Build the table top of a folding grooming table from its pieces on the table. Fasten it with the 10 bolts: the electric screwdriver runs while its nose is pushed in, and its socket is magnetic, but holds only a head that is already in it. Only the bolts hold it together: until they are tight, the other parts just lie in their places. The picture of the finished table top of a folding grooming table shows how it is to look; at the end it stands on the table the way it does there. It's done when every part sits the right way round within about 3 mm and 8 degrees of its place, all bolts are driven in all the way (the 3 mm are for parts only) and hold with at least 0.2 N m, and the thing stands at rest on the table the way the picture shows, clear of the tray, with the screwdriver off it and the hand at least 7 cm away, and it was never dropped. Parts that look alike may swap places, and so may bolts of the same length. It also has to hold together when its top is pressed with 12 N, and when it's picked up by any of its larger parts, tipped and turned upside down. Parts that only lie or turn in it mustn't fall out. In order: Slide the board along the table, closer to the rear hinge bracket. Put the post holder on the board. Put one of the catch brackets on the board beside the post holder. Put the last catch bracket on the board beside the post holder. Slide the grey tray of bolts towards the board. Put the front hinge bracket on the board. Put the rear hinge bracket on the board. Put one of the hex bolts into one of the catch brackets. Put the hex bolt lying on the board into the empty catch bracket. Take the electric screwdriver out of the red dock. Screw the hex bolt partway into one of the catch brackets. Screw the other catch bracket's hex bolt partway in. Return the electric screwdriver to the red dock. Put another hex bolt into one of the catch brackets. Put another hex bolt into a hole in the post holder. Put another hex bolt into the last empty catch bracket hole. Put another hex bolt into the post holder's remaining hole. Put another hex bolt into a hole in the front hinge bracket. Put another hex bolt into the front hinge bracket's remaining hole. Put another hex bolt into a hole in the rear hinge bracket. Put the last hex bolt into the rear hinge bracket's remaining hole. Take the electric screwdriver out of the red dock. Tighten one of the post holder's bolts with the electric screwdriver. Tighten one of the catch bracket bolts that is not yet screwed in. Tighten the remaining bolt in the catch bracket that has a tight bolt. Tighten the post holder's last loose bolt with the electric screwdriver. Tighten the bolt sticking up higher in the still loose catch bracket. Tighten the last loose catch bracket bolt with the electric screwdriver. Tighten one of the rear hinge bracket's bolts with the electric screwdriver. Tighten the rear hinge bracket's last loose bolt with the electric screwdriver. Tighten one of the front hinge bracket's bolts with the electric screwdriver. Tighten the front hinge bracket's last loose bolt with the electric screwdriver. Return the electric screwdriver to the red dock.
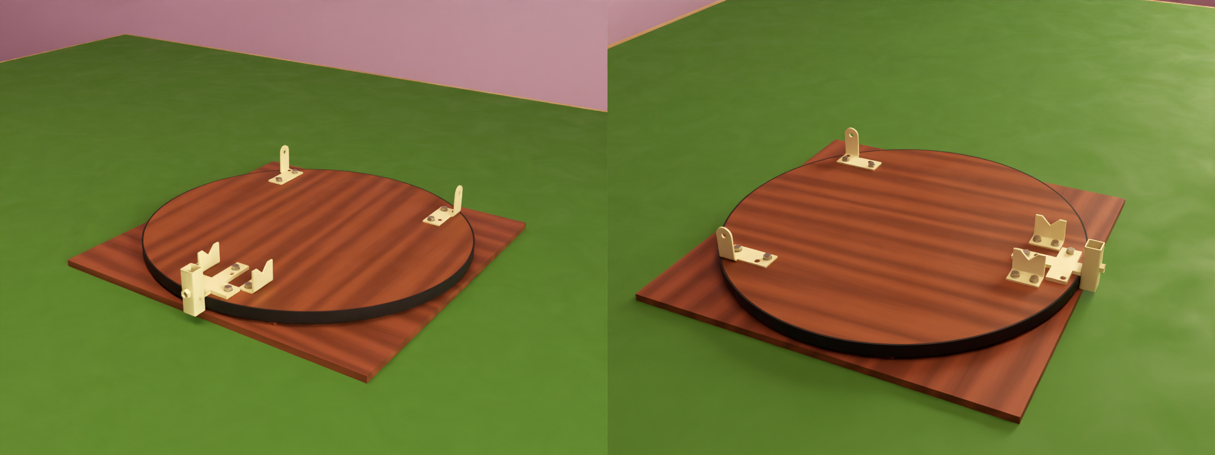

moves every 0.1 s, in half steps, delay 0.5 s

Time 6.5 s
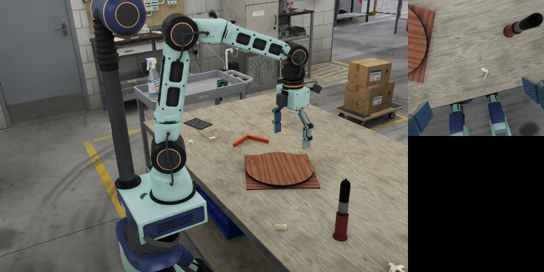C524 R562637536500600500545500411138e481541518

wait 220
R500496502
R502488504
R505488518502498498460
R513500543504494496460
R520518565504492496460
R521534580506492496460
R521542584506492494473
R521544582507492492500
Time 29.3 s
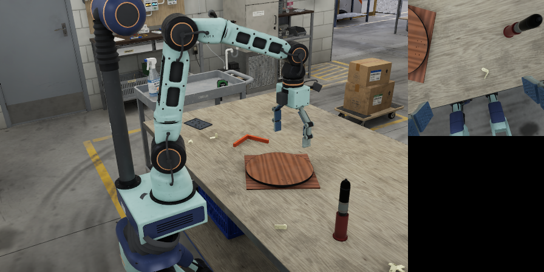C524 R562635537500600500545500411138e480541518

R521544582507490492500
R523544582508490495500
R523544582509492493500
R523546584507492492500
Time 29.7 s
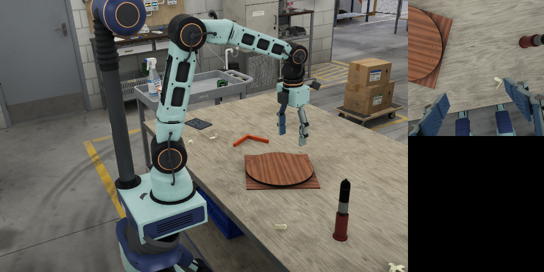C524 R566640552503600504550502413085e485542520

R523544584507490492500
R523546584507490492500
R523544582509492493500
R523544584509492493500
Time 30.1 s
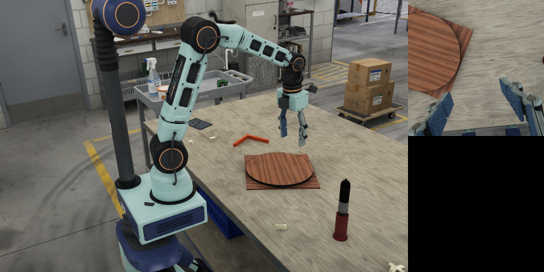C524 R571650569507599509556503417080e494545525

R523546584507490492500
R523546582507490492500
R523544582507492490500
R523542582507492490500
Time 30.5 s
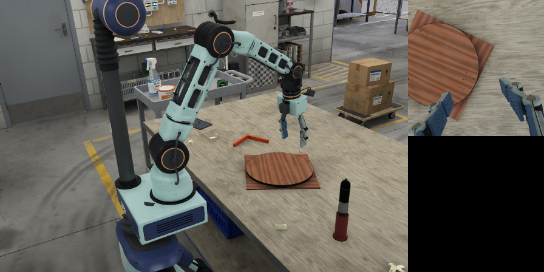C524 R576660587511599513561504421080e504550532

R523544582507492490500
R523546582507492492500
R523546584507490492500
R524546586507490490500
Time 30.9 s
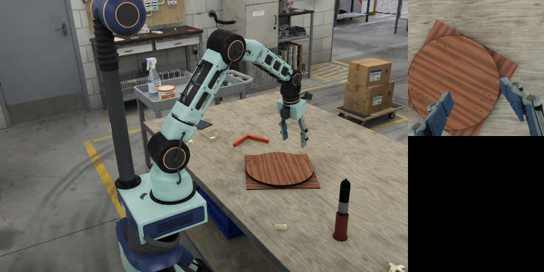C524 R581670606514597518567504426080e513558540

R525546584507492490500
R523546582507492490500
R525546580505492490500
R523542578505492490500
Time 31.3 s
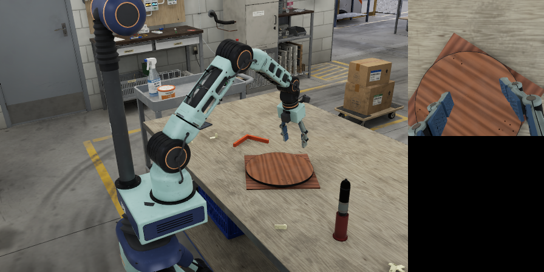C524 R586679623518596523572503430080e519567550

R520536567505494492500
R515526547504496494500
R508512527504496494500
R503504512502498496500
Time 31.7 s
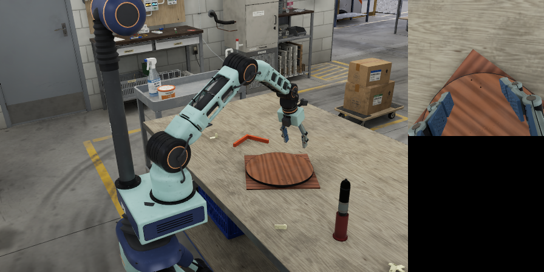C524 R591690642522593528576501435080e524581562

hold
hold
hold
hold
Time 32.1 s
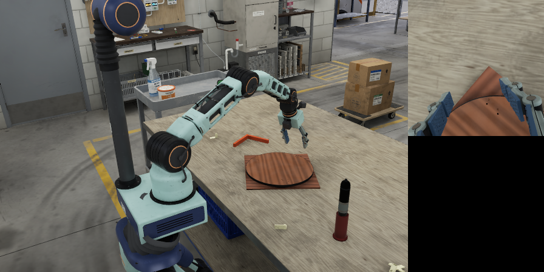C524 R594697654525592531579500438080e527594570

hold
hold
hold
hold
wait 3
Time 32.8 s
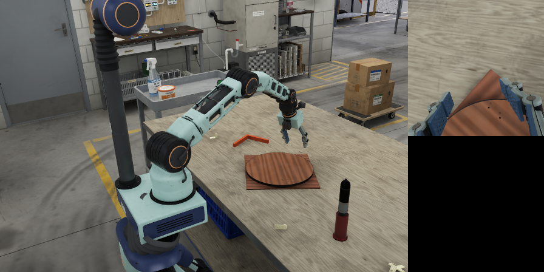C524 R595697655526591532579499439080e526595571

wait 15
R500502500
R500510500
R500520498
R498534498
R498544498
R496550498
R494544494
R489524487
R483506479
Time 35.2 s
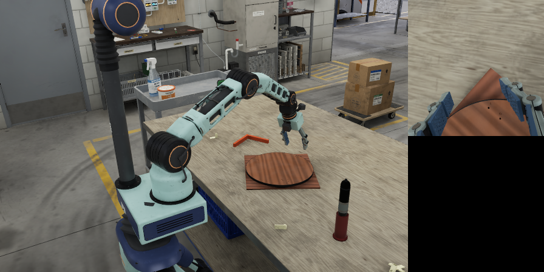C524 R595700655526591532579499439080e527596571

R480498475
R474500466
R470502462
R470502462
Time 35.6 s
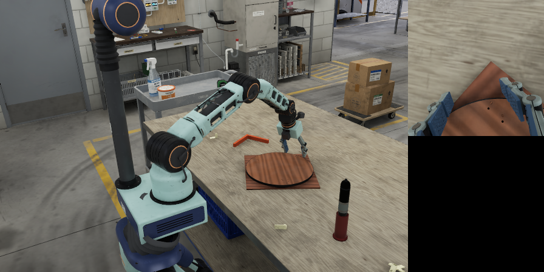C524 R593709654526591532579499439080e528601573

R470502462
R469502460
R469502458
R467502456
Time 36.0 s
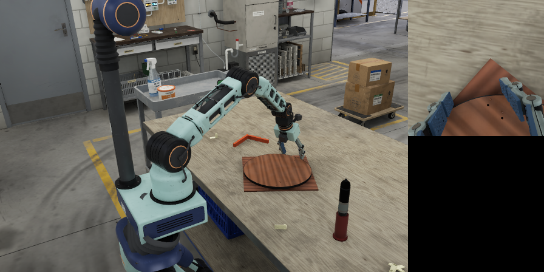C524 R589709649526591532579499439080e527595571

R469504456
R469504458
R471504460
R470504462
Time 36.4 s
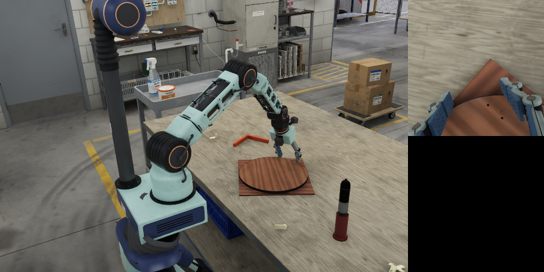C524 R584709642526591533579499439080e525587567

R478504468
R485504479
hold
hold
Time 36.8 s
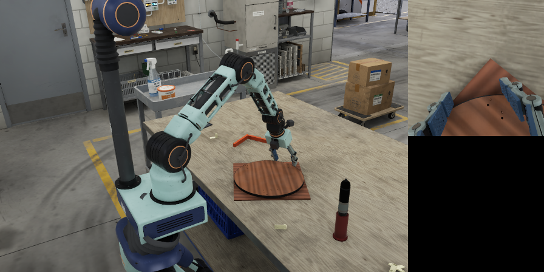C524 R578709634527591533579499439080e522581564

hold
hold
hold
hold
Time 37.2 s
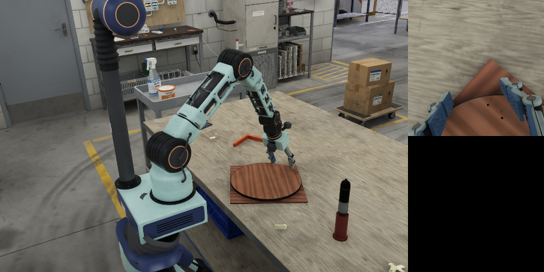C524 R574709630527591533579499439080e520577563

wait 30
R496504496
R498502500
R502490504
R505466508
R509442511
R506432504
R502432502
R500432502
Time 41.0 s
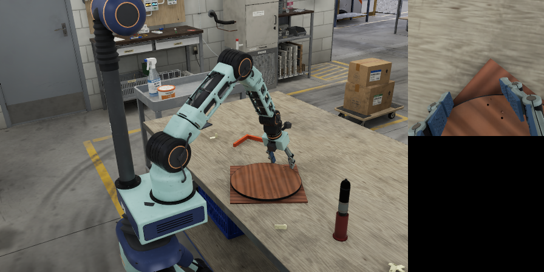C524 R574709630526591532579499439080e521577563

R500432502
R500434500
R500434500
R500434500
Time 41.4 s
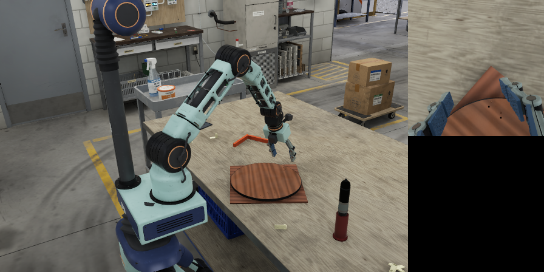C524 R576699631526591532579499439080e518573559

R502432500
R502432500
R502434500
R500430500
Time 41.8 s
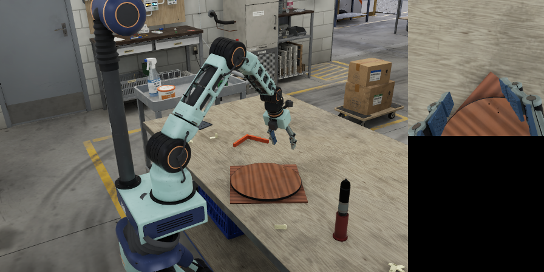C524 R575684631526591532579499439080e514565555

R500432500
R500432500
R503432490
R507430478502502498500
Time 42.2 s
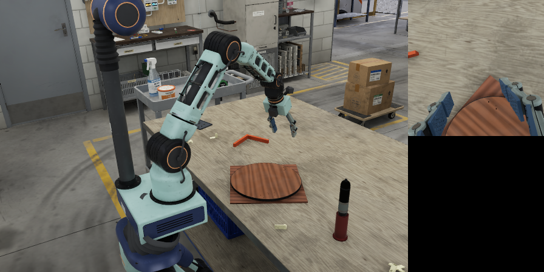C524 R576669631526591532579499439080e510560550

R511440459504502496460
R514456437504504494460
R519474417505504492460
R520490409505504492467
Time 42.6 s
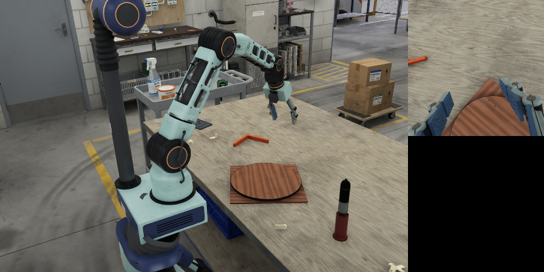C524 R576654631526591532579499439080e506556546

R520500405507506492500
R523502401507506492500
R523502401507506492500
R522502403505506492500
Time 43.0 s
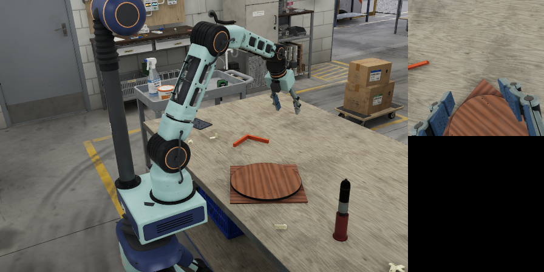C524 R578641622529590533578498437069e500550538

R524502403505506492500
R525502401507504492500
R525502401507504492500
R523500401507506490500
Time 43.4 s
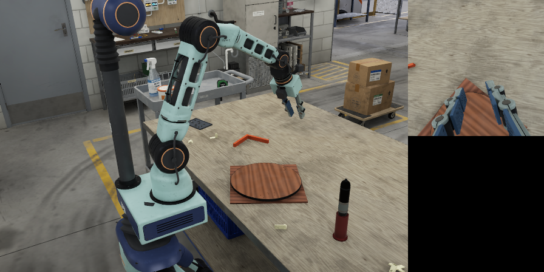C524 R582640602536586537575497434036e493545527

R520500405507506490500
R522502403507504492500
R525504401507504492500
R523504401507504492500
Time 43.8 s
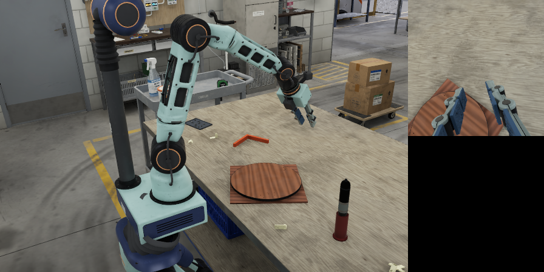C524 R587641581542582539572496431036e487543519

R522502403507504490500
R522502403507506490500
R523502401507506492500e512506463
R523502401507504492500
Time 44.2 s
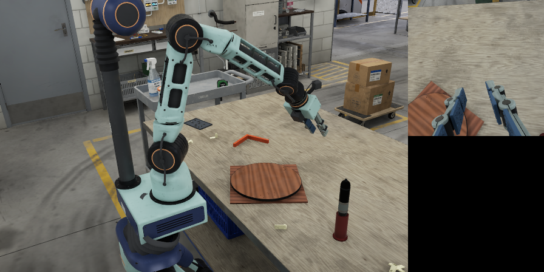C524 R592641560549576542569495428036e484542514

R525500401509504493500
R522500405509504491500
R523502401507506490500
R522500403507504492500
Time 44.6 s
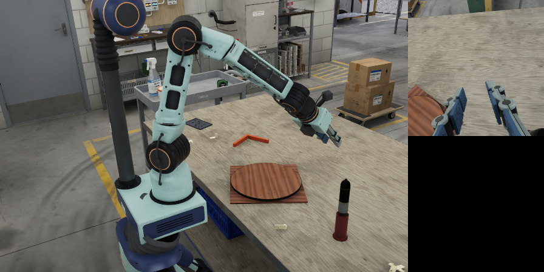C524 R597641538556571544566494425036e485542509

R522502403509504493500
R522502403509504493500
R523502401509506491500
R522500403509506491500
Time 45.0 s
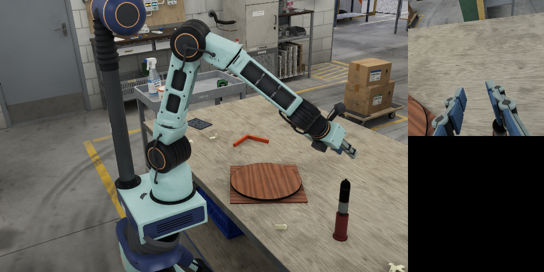C524 R602641517561564546564495423036e489544499

R523502401509504493500
R524502405509504493500
R524514407509504491500
R522530411507504490500
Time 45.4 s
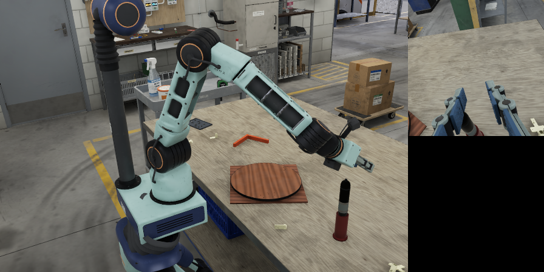C524 R607642496566558548561496421036e494549489

R517556427506504494500
R511578457504504496500
R505594478
R503600492
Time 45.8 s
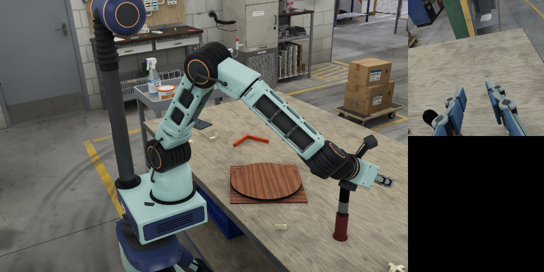C524 R612642475570551550559498419036e499556477

R500602498
R500600500
R500600500500500500500
R500598498
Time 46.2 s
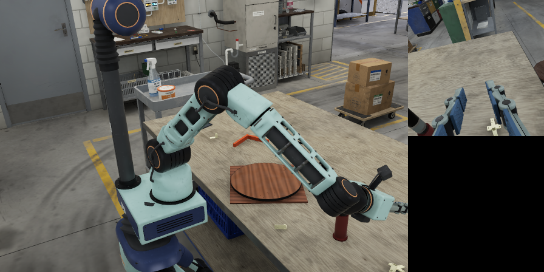C524 R616653460573545551557499418036e505568464

R498598498
R500592500
R500580502
R500554502
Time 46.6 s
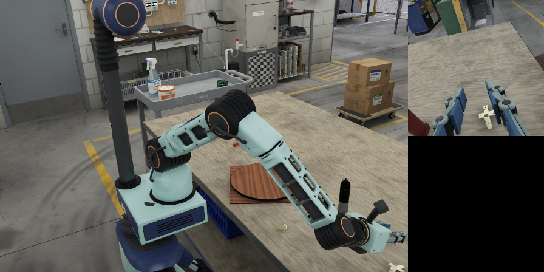C524 R616675459574545550557499418036e511581455

R498530500
hold
R500502500
hold
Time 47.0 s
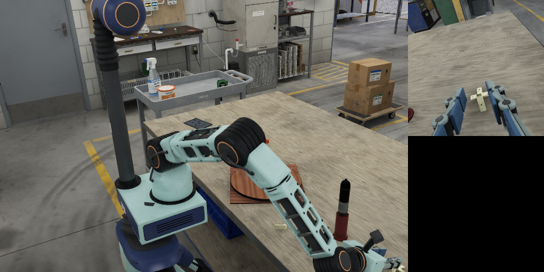C524 R616696459574544551557499418036e515596449

hold
R500498500
hold
hold
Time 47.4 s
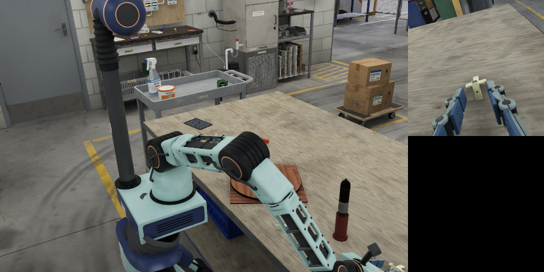C524 R616704459574544551557499418036e516602447

hold
hold
hold
hold
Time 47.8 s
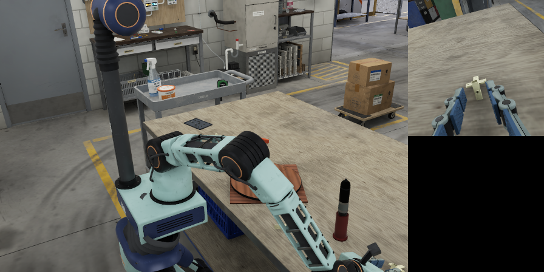C524 R616704459574545550557499418036e516602447

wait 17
R504506502500500500488
R513528509
R521542517
R525538520
R521522515
hold
R502504502
hold
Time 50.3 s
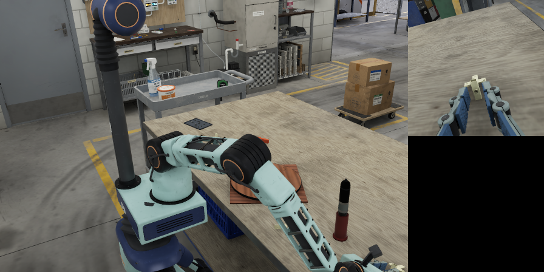C524 R618708460574545551557499418024e517604447

R500500500500498500476
hold
R500500500500500500500
hold
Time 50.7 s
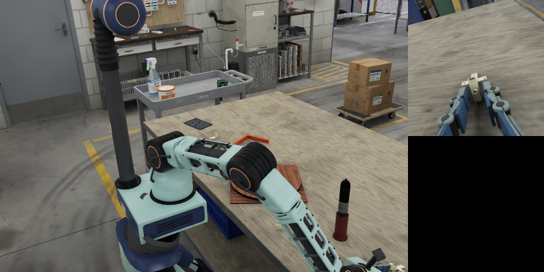C524 R621712463574545551557499418024e521609448

hold
hold
hold
hold
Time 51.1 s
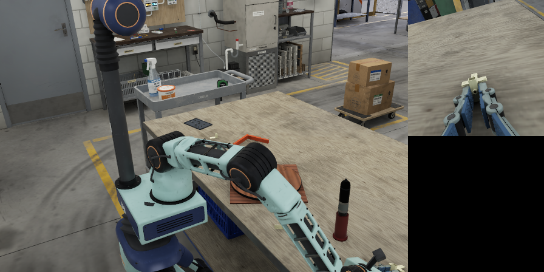C524 R621712463573545551557499418012e521610448

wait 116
R500492500
R500482500
R500466500
R500450500
R500438500
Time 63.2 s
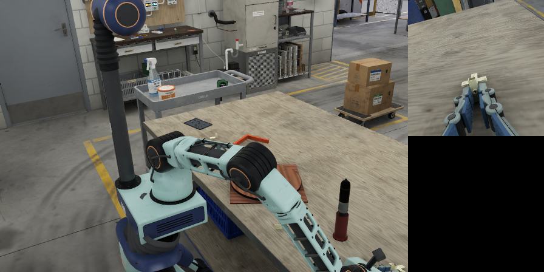C524 R621712463574545551557499418011e521609448

R500432500
R502430500
R502428500
R502432500
